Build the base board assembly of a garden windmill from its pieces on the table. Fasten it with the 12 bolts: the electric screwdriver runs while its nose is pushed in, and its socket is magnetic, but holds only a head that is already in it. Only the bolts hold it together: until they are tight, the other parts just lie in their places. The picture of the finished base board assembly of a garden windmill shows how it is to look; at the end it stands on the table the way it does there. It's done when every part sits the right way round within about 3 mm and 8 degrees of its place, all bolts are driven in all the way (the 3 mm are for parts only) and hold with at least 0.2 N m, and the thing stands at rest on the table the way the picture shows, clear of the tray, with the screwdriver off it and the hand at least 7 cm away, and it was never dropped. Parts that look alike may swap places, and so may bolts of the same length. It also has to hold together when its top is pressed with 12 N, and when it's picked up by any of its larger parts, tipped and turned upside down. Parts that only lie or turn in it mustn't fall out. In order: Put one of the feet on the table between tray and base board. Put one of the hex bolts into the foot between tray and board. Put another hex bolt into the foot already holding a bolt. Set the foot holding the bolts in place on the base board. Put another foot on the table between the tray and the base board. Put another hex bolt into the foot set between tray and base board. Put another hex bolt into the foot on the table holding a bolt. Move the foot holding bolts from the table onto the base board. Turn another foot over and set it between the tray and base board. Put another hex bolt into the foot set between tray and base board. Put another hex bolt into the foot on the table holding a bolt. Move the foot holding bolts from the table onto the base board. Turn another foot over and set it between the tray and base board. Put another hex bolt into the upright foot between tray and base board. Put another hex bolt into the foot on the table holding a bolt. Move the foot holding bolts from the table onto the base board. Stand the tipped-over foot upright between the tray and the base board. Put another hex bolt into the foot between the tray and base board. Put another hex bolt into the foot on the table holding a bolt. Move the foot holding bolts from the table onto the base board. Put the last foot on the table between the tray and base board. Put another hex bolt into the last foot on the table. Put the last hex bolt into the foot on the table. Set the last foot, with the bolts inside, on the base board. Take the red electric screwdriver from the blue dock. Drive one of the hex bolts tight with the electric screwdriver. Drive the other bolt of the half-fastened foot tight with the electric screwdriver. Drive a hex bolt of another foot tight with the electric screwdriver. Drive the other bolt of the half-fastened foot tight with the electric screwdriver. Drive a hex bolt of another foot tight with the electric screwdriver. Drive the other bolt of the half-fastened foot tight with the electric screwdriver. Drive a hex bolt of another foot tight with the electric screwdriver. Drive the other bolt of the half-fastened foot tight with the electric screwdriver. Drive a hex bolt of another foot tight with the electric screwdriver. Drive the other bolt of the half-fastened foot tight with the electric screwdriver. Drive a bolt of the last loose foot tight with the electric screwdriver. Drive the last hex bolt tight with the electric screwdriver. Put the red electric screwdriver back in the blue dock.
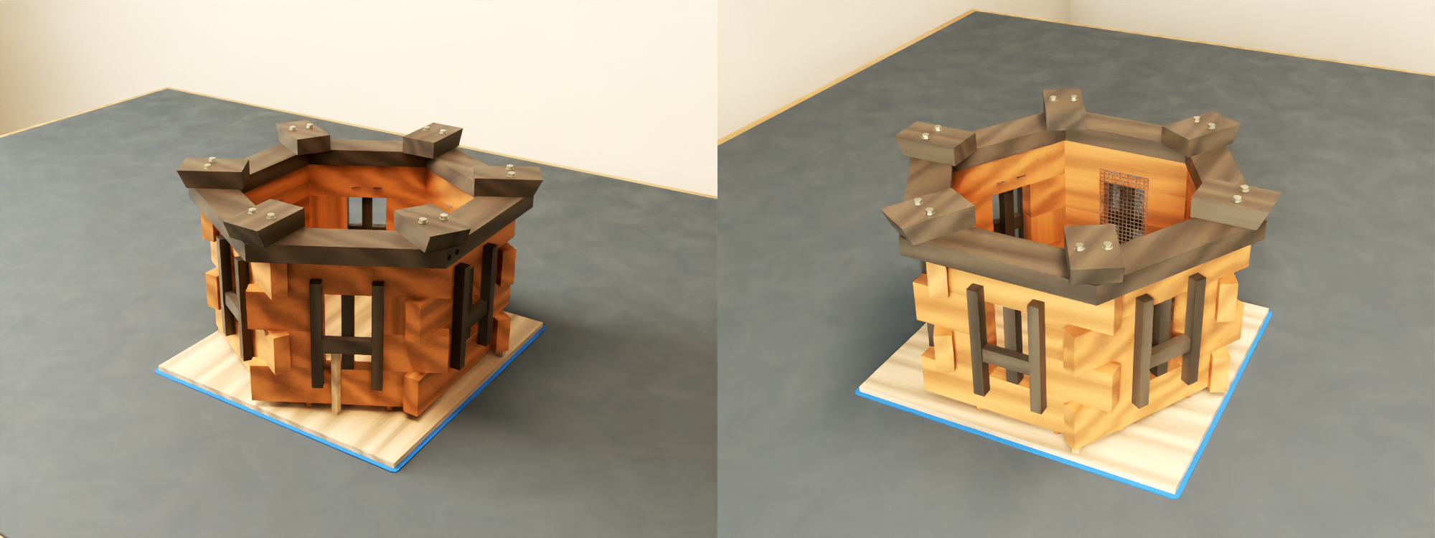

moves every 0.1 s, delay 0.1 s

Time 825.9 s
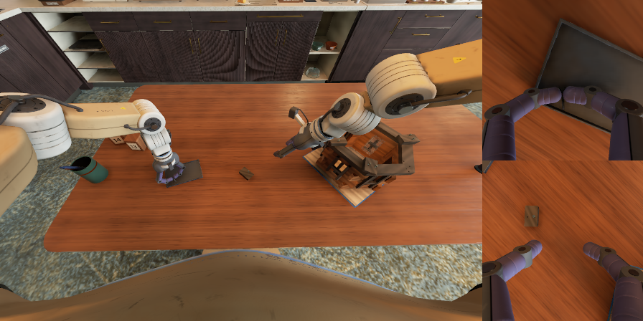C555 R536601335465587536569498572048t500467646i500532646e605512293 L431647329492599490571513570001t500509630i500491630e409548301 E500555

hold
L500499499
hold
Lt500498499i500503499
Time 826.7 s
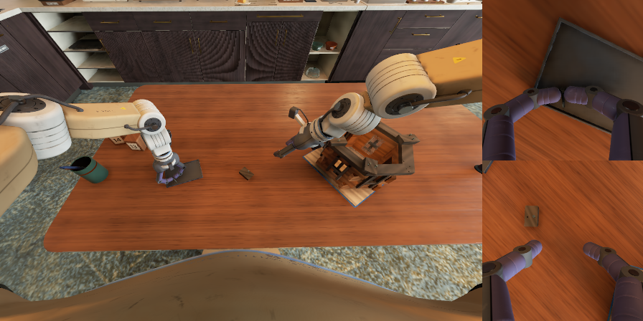C555 R536601335465587536569498572048t500467646i500532646e605512293 L431647329492599490571513570006t500512630i500489631e409548301 E500555

hold
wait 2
L500496499
L500493499t500499500i500501500
L501490498
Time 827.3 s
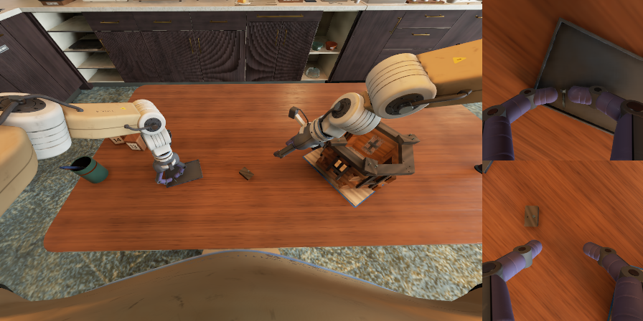C555 R536601335465587536569498572048t500467646i500532646e605512293 L431647329492599490571513570010t500514630i500487631e409548301 E500555

L502487496t500498500
L503485495t500498499i500502499e500489502
L504485494t500496498i500505497
L503489495i500506497
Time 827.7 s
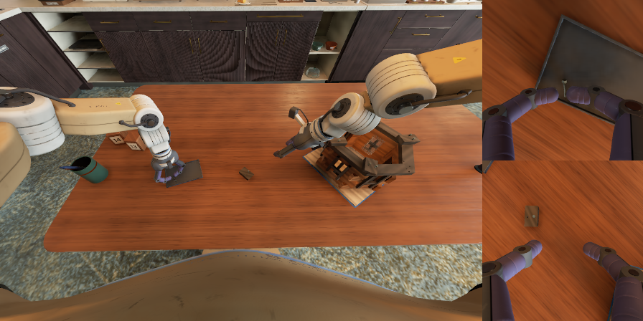C555 R536601335465587536569498572048t500467646i500532646e605512293 L432642328492599490571512570007t500512630i500489630e407543301 E500555

L501494497t500501501i500500501
hold
Li500497502
hold
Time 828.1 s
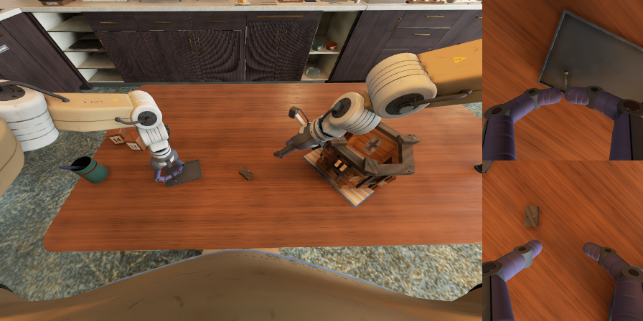C555 R536601335465587536569498572048t500467646i500532646e605512293 L433640327492599490571513570005t500512630i500490630e407543301 E500555

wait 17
L500500499501500500500
L500503499502500498500
L500506499503500496500
L499510499505500495500
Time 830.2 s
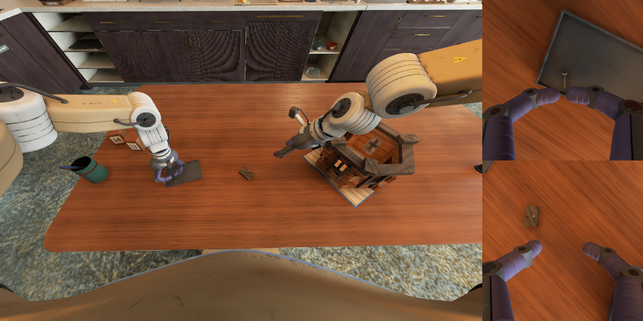C555 R536601335465587536569498572048t500467646i500532646e605512293 L433641327495600492571509570006t500512630i500489630e405544301 E500555

L499512500506500495500
L499510500505500496500
L500508499
L500507499501500499500
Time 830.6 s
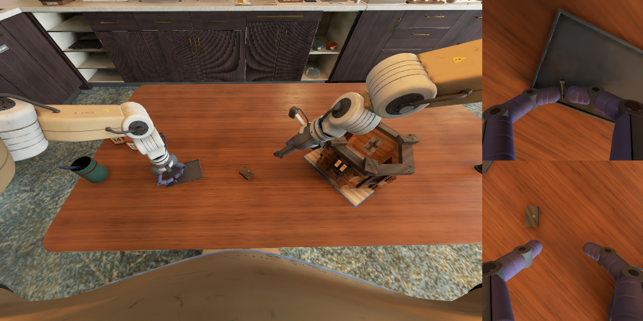C555 R536601335465587536569498572048t500467646i500532646e605512293 L433646328500600498571501570006t500512630i500489630e401547298 E500555

L500505499
hold
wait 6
Lt500495500i500505500
hold
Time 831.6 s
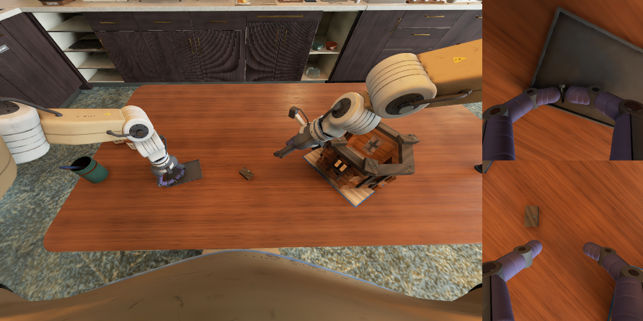C555 R536601335465587536569498572048t500467646i500532646e605512293 L433648328500600498571501570006t500512630i500490630e401548298 E500555

L500500499t500495500i500505500
Lt500501500i500501500
L500499499t500499499i500503498
Lt500498498i500505497
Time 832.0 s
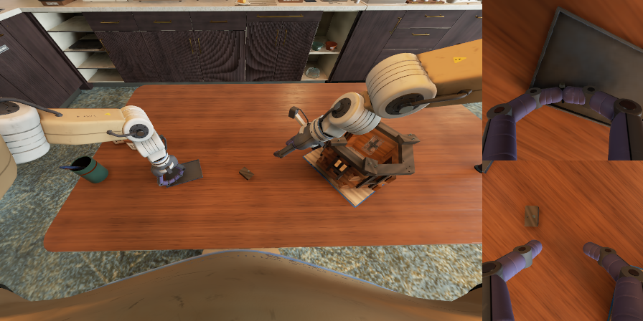C555 R536601335465587536569498572048t500467646i500532646e605512294 L433648328500600498571501570000t500508630i500493630e401548298 E500555

hold
hold
Lt500497499i500505498
Lt500497498i500506497
Lt500496498
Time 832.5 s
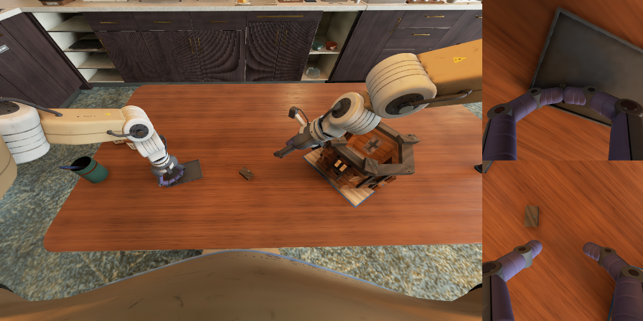C555 R536601335465587536569498572048t500467646i500532646e605512293 L433648328500600498571501570000t500507629i500494630e401548298 E500555

Li500507496
hold
Le500506499
hold
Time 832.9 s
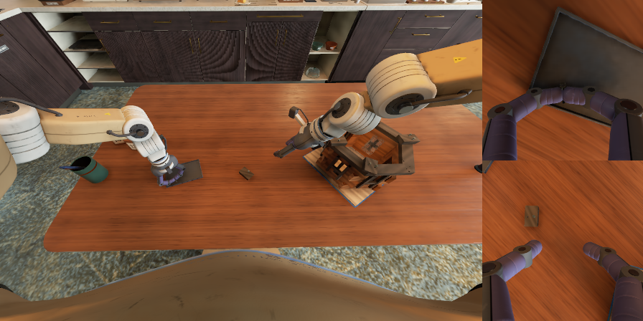C555 R536601335465587536569498572048t500467646i500532646e605512293 L433648328500600498571501570000t500507629i500494630e400548298 E500555

L499495498
L500490498
L500485499
L501483499
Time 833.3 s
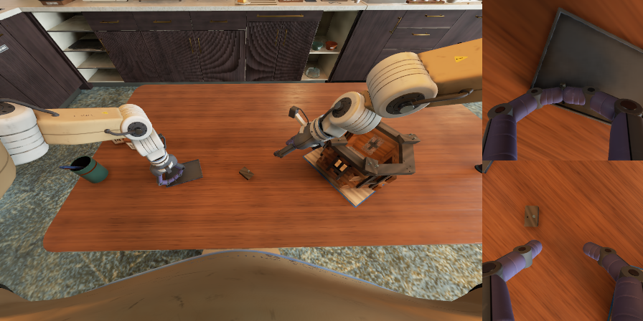C555 R536601335465587536569498572048t500467646i500532646e605512293 L433645327500600498571501570000t500507629i500494630e399547298 E500555

L501487499
Lt500498499i500504498
hold
hold
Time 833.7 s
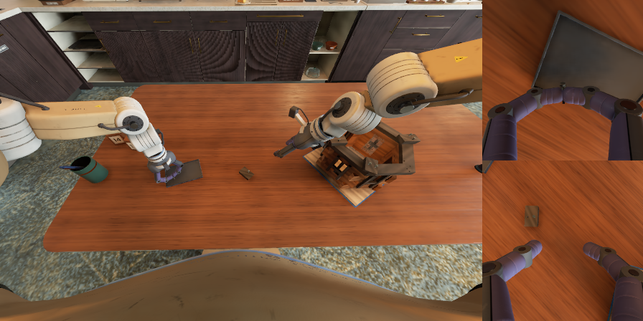C555 R536601335465587536569498572048t500467646i500532646e605512293 L433641328500600498571501570000t500507629i500494630e399545298 E500555

hold
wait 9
L501495498
L503489498
L506486499501494498500
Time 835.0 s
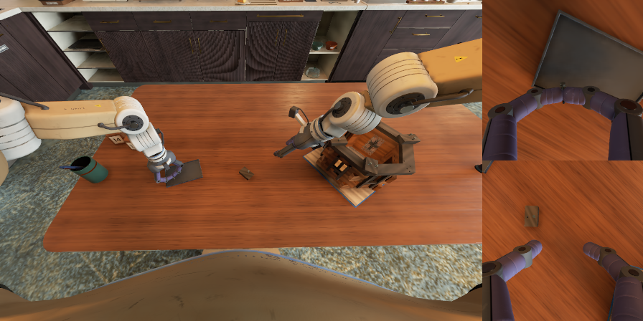C555 R536601335465587536569498572048t500467646i500532646e605512293 L434640327500600498571501570000t500507629i500494630e399544298 E500555

L509488500501484496500
L512492500501475494500
L515495500501469493500
L517497500501468492500
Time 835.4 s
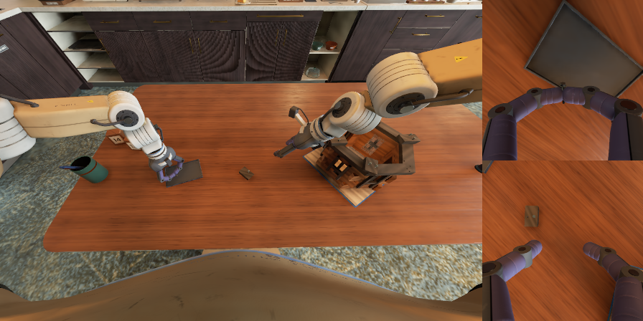C555 R536601335465587536569498572048t500467646i500532646e605512293 L440636328509600502541494591000t500507629i500494630e396545296 E500555

L519497500500467491500
L520497500499468491500t500497498i500505497
L520497500499467490500t500496498i500506496
L520497500498467490500i500507496
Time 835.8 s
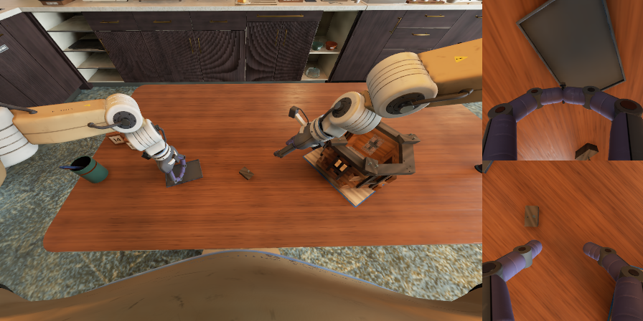C555 R536601335465587536569498572048t500467646i500532646e605512293 L448636328520598508494493600000t500507629i500494630e395549295 E500555

L518498500497469489500
L519498501496469489500
L519498500495468489500e500508498
L520497500494469489500
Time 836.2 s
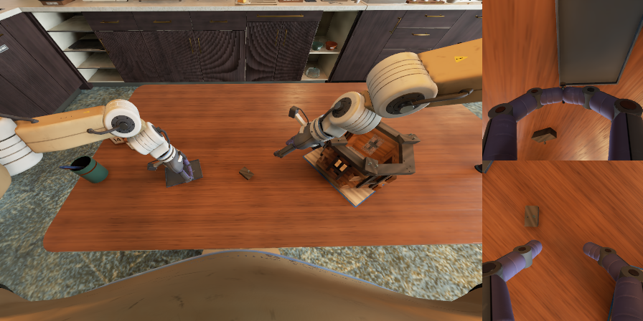C555 R536601335465587536569498572048t500467646i500532646e605512293 L456635329529595513455502589000t500507629i500494630e394553293 E500555

L519496501494470488500
L519496501493469487500t500498499i500505498
L519497500492469487500
L519498500491470487500
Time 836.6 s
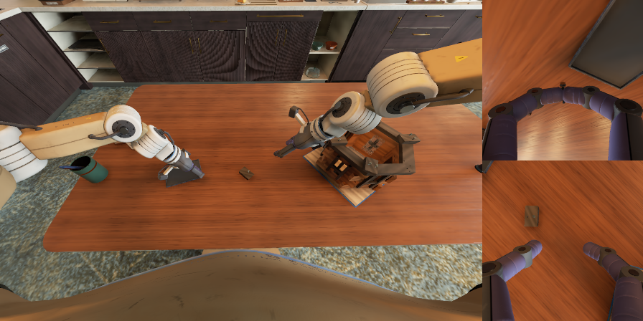C555 R536601335465587536569498572048t500467646i500532646e605512293 L464634330538591518423520560000t500507630i500495631e393558291 E500555

L519498500490471487500t500497498i500504497
L519498500490471487500
L520498500489472486500
L520498500488472485500
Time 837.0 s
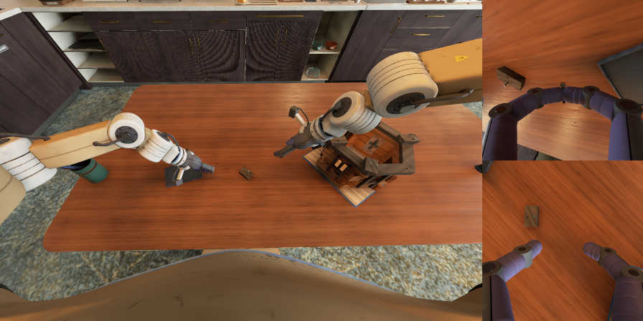C555 R536601335465587536569498572048t500467646i500532646e605512293 L472634331546586522412542521000t500507630i500494630e394564289 E500555

L519498500488472485500
L518498500487473486500
L519497500486473485500
L519497500486474485500
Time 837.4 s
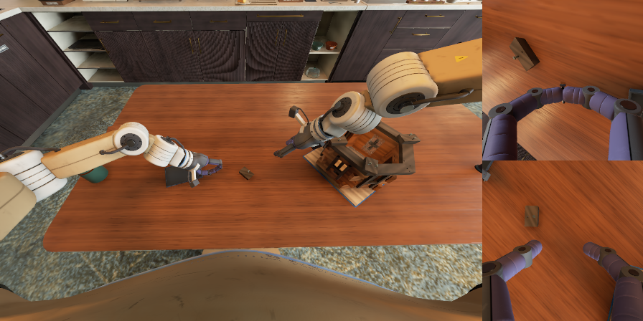C555 R536601335465587536569498572048t500467646i500532646e605512293 L481633332554580526423559477000t500507630i500494630e396570287 E500555

L519498501486475484500e506514494
L519498501485476484500
L519497501483475483500
L519498500483476483500
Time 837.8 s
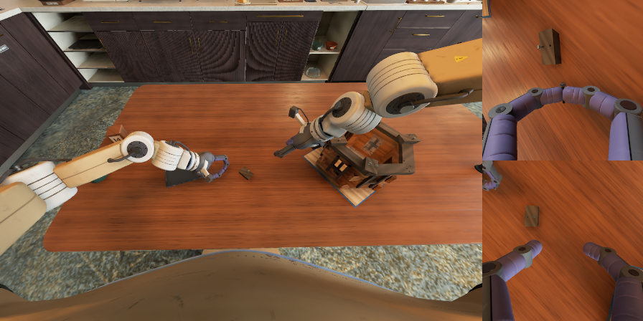C555 R536601335465587536569498572048t500467646i500532646e605512293 L488633333561574529452564440000t500507630i500494630e398576284 E500555

L520498500483477483500
L519498500482478483500
L519498500481478482500
L518498501481479482500
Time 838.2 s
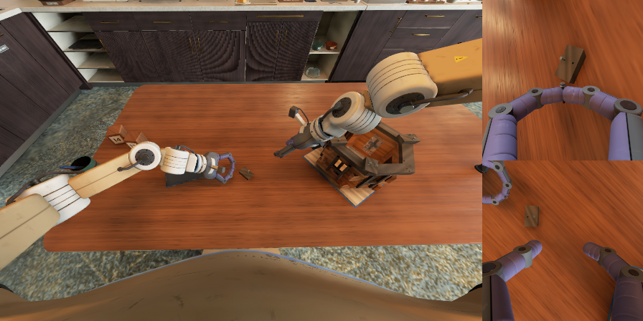C555 R536601335465587536569498572048t500467646i500532646e605512293 L496632334568566532491551415000t500507630i500494630e402584280 E500555

L519498501480480482500
L518498500480481483500
L517500499479481482500
L516503500481483483500
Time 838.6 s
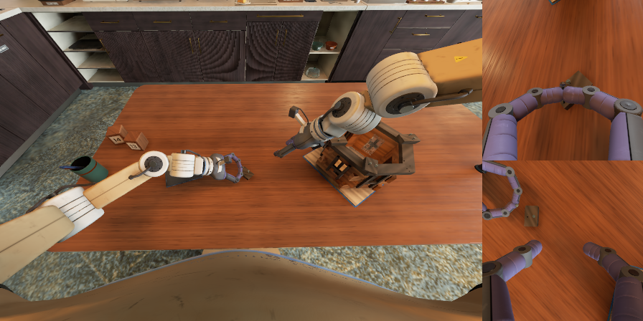C555 R536601335465587536569498572048t500467646i500532646e605512293 L504632335574558534526521406000t500507630i500494630e408591275 E500555

L514508501484486485500
L511511501489490490500
L506514499495495495500i500505497
L503511498e505501501
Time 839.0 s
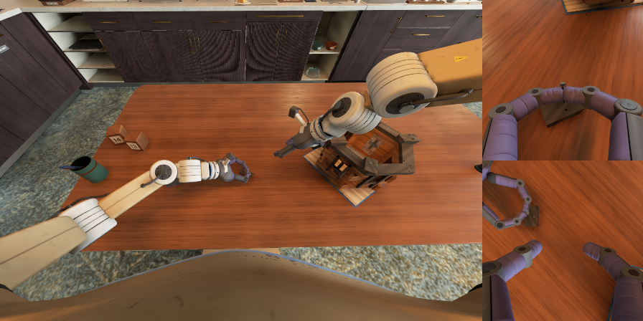C555 R536601335465587536569498572048t500467646i500532646e605512294 L508637335578552535541500409000t500507630i500494630e413595271 E500555

L500505499500500500500
hold
hold
hold
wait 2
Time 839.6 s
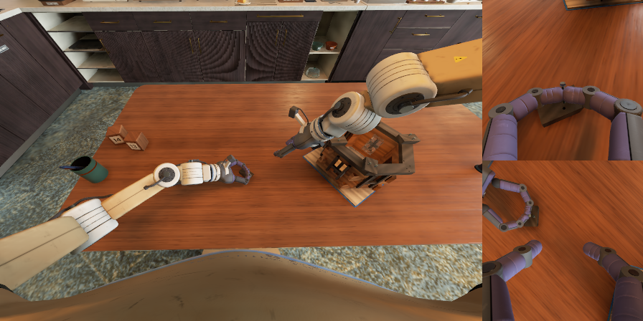C555 R536601335465587536569498572048t500467646i500532646e605512294 L509639335578552535541500409000t500507630i500494630e413595272 E500555

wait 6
L500500498
L499502498
L498502497
L498501498
L498500498
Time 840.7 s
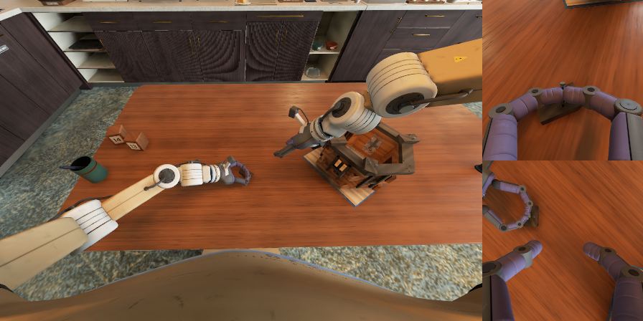C555 R536601335465587536569498572048t500467646i500532646e605512294 L508640335578552535541500409000t500507630i500494630e413595271 E500555

hold
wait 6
L500499500
hold
L499500500
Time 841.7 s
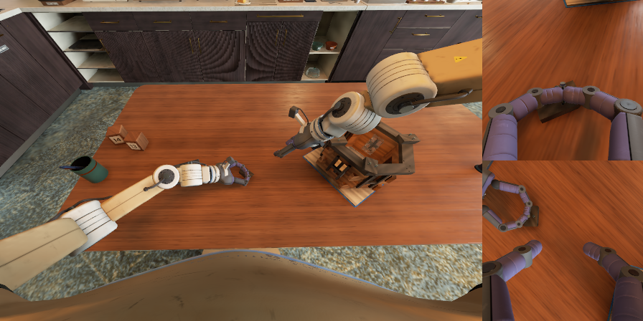C555 R536601335465587536569498572048t500467646i500532646e605512294 L508640335578552535541500409000t500507630i500494630e413595271 E500555

hold
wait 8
Lt500497499
hold
hold
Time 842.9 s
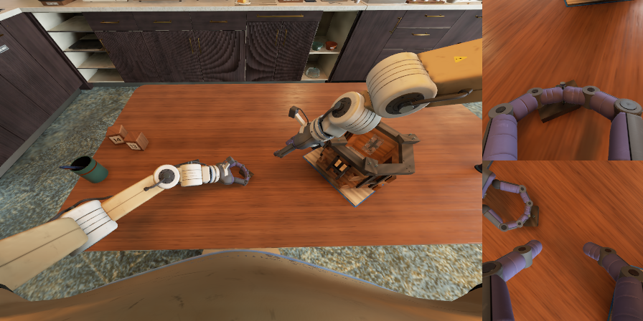C555 R536601335465587536569498572048t500467646i500532646e605512294 L508641335578552535541500409000t500507630i500494631e413595271 E500555

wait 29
L500500499
L500502498
L500503498501500498500
L499501499503500495500
L499500499504500492500
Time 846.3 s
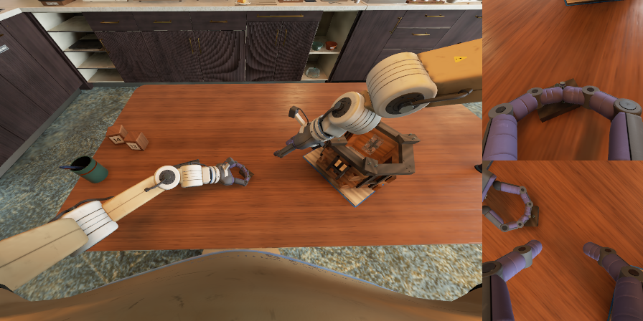C555 R536601335465587536569498572048t500467646i500532646e605512294 L508642335579550536541500409000t500507630i500494631e413596270 E500555

L498500499504500491500
L498501498505500490500
L498502498506500488500
L498502498506500487500
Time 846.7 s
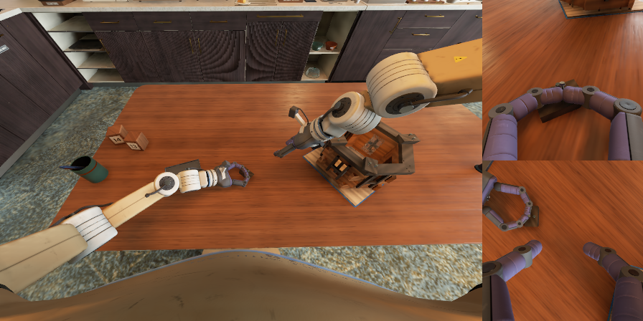C555 R536601335465587536569498572048t500467646i500532646e605512294 L507642335585537538541500409000t500507630i500494631e414598266 E500555

L498502498506500486500
L499501498505500490500t500499499i500503498
L500499499502499495500t500501500i500500499
Lt500502500i500498500
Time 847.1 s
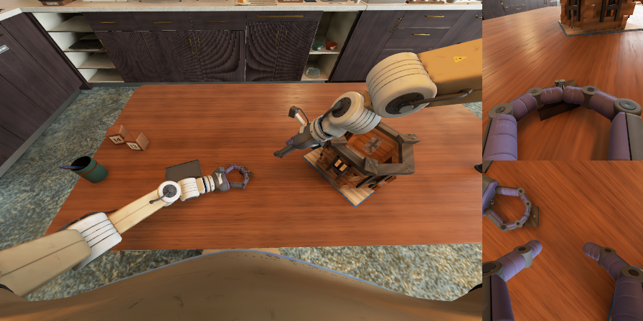C555 R536601335465587536569498572048t500467646i500532646e605512294 L507642334589521540541500409000t500507630i500494631e416600264 E500555

Lt500505500i500495500
Lt500508500i500491500
hold
hold
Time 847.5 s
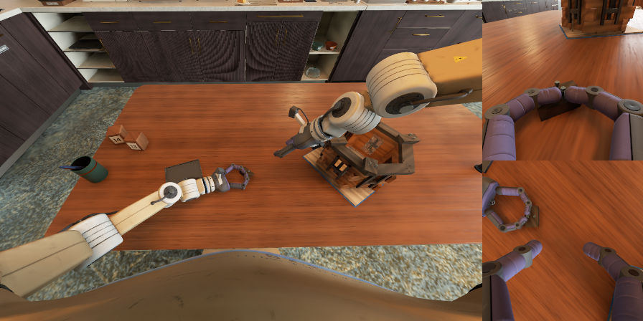C555 R536601335465587536569498572048t500467646i500532646e605512294 L507642334589520541542499409009t500514630i500488630e416600264 E500555

hold
hold
hold
L497497497
L492493495
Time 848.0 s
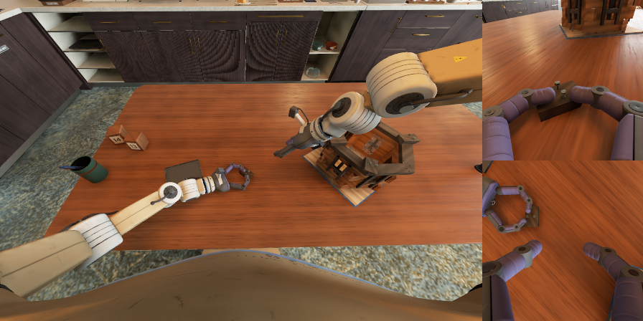C555 R536601335465587536569498572048t500467646i500532646e605512294 L507642334589520541542500409015t500516630i500485630e416600264 E500555

L488482495
L486467495500500502500
L483457496499501504500
L478452499498501506500
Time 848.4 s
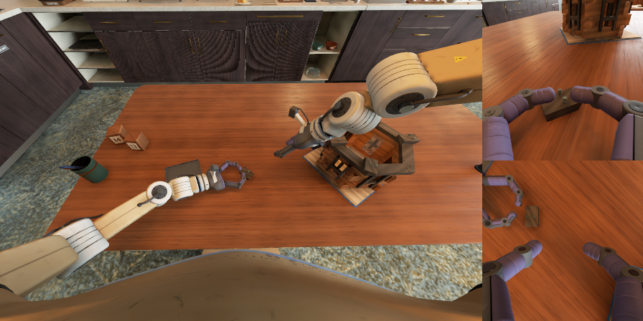C555 R536601335465587536569498572048t500467646i500532646e605512294 L501631333588523541542500409015t500516630i500485630e406598261 E500555

L475451500497500507500e465479508
L474451500496500507500
L474450498496501507500
L474450498496501508500
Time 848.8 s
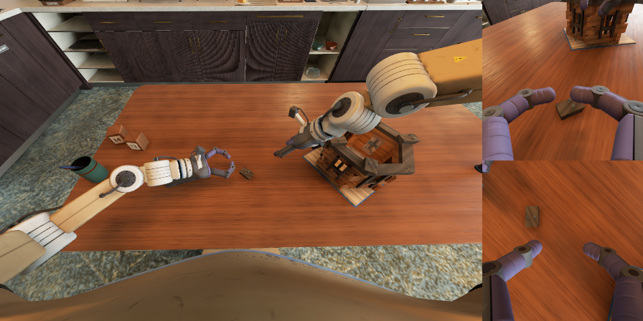C555 R536601335465587536569498572048t500467646i500532646e605512294 L491612333585534539542500409015t500516630i500485630e392589264 E500555

L473449499496501508500
L473450499496501508500
L475453500497501507500
L476455501497500507500
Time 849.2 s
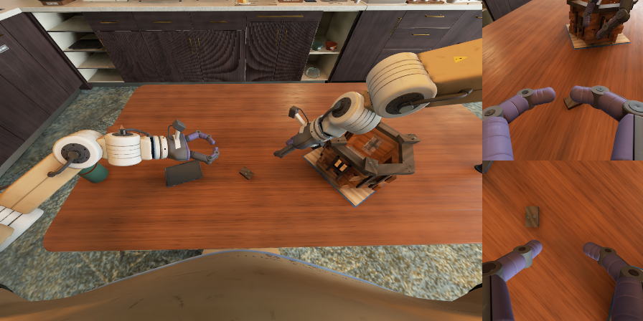C555 R536601335465587536569498572048t500467646i500532646e605512294 L479592332581546538542501409015t500516630i500485630e383575270 E500555

L481464501497501506500
L487474501497501504500
L494485500498501502500
hold
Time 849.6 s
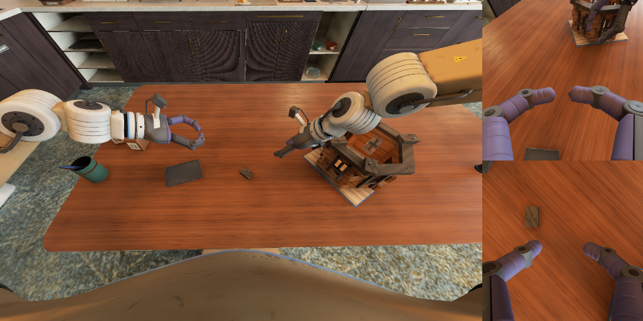C555 R536601335465587536569498572048t500467646i500532646e605512294 L473581333578552536542500409015t500516630i500485630e380565275 E500555

hold
hold
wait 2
B500500498
B498500488
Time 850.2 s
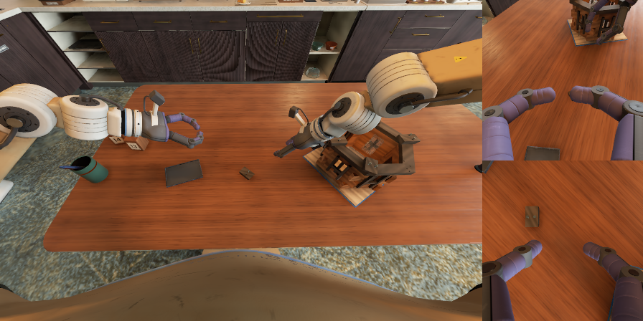C555 R536601335465587536569498572048t500467646i500532646e605512294 L473581333578552535541500409015t500516630i500485630e380565275 E500555

B496501471
L501498498 B493502454
B491503442
B490503433
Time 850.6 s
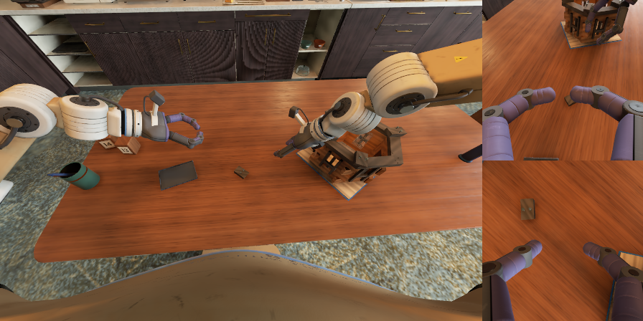C555 R536601335465587536569498572048t500467646i500532646e607512290 L473581333578552535541500409015t500516630i500485630e381565277 E500555

B490503431
B491503437
B492503447
B494502460
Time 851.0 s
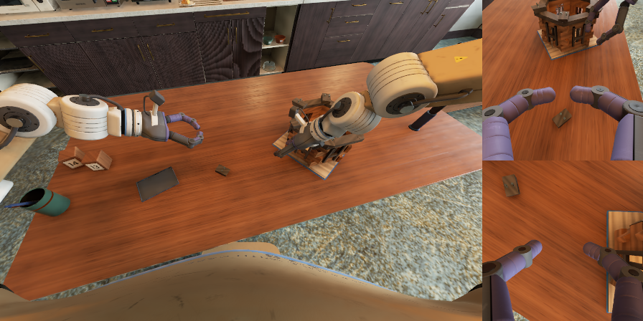C555 R536601335465587536569498572048t500467646i500532646e606512291 L473581333578552535541500409015t500516630i500485630e380565277 E500555

B497500479
hold
hold
hold
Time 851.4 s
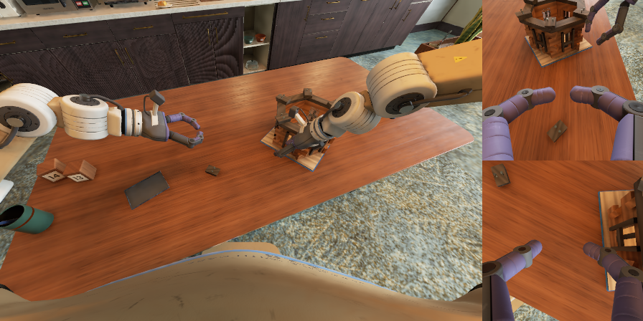C555 R536601335465587536569498572048t500467646i500532646e605512294 L473581333578552535541500409015t500516630i500485630e380565275 E500555

hold
hold
hold
hold
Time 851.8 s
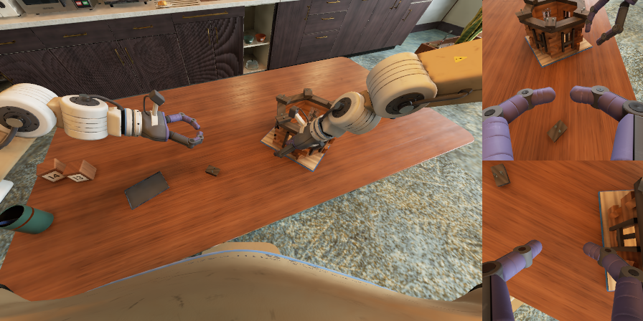C555 R536601335465587536569498572048t500467646i500532646e605512294 L473581333578552535541500409015t500516630i500485630e380565275 E500555

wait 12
R500499499500501501500
R499499499498504502500
R496500499496509504500
R492502500493516508500
